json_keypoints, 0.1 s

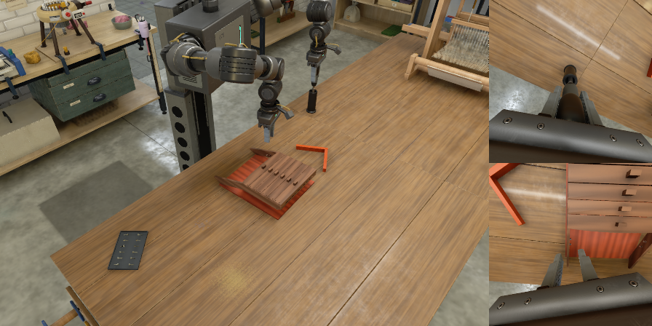R 406 -192 135, 0 0 -100, 7 -100 0, 30. L 421 242 183, 0 0 -100, 0 -100 0, 35. Base. Camera 898 -1223 1008, -38 65 -66, 87 49 -3
{"right": {"points": [406.7, -191.7, 254.8, 404.5, -167.2, 134.7, 408.1, -216.6, 134.8]}, "left": {"points": [421.5, 242.3, 302.7, 421.2, 214.5, 182.8, 421.0, 269.1, 182.6]}, "base": [0.0, 0.0, 0.000]}

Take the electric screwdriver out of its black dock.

{"right": {"points": [406.4, -191.9, 254.8, 404.2, -167.3, 134.8, 407.9, -216.8, 134.8]}, "left": {"points": [421.7, 242.1, 350.5, 421.4, 219.5, 230.6, 421.2, 264.1, 230.5]}, "base": [-0.3, 0.0, 0.000]}
